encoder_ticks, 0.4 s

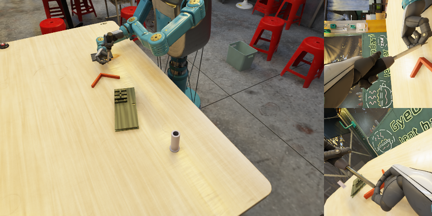R joints 36 6 -12 62 91 -65 -5, 544 -22 60, -34 92 -19, 94 33 -4, 0, tips 18 38 106, 19 51 108, 6 45 62. L joints 81 21 -90 115 1 -98 39, 561 70 194, 61 52 -61, -76 59 -27, 0, tips 67 -96 78, 21 -31 71, 5 -29 60. Torso joints 255. Base. Camera 839 1181 833, -36 -61 -71, -87 50 1
2452,2121,1916,2752,3087,1310,1997,0,18,38,106,19,51,108,6,45,62,2975,2284,1020,3355,2054,938,2493,0,67,-96,78,21,-31,71,5,-29,60,255,0,0,2048

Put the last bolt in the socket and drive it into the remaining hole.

2451,2121,1914,2755,3085,1311,1999,1,19,42,104,20,47,105,6,45,62,3017,2263,988,3340,2066,972,2429,0,65,-96,80,21,-31,65,5,-35,57,255,0,0,2048
